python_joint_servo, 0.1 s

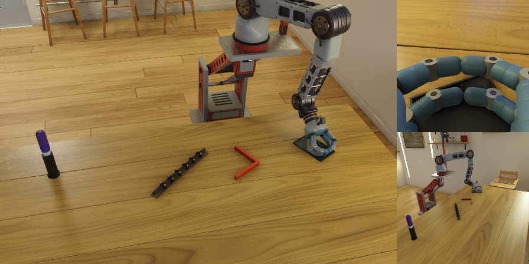R joints -21 75 118 12 -73 94, 776 159 22, 87 11 -49, 12 -99 -1, 0, tips 18 -7 130, 18 5 130, -18 8 130, -18 -8 130. Torso joints 531. Base. Camera 1802 -615 1125, -75 17 -64, 22 98 1
arm.servo_j([-0.361, 1.311, 2.060, 0.212, -1.280, 1.632])
arm.gripper.move(0.000)
arm.move_thumb(0.018, -0.007, 0.130)
arm.move_index(0.018, 0.005, 0.130)
arm.move_middle(-0.018, 0.008, 0.130)
arm.move_ring(-0.018, -0.008, 0.130)
torso.move(0.531)
base.move(0.000, 0.000, 0.000)

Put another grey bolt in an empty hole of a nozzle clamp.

arm.servo_j([-0.362, 1.308, 2.064, 0.213, -1.281, 1.632])
arm.move_thumb(0.018, -0.005, 0.129)
arm.move_index(0.018, 0.000, 0.127)
arm.move_middle(-0.018, 0.004, 0.128)
arm.move_ring(-0.018, -0.002, 0.127)
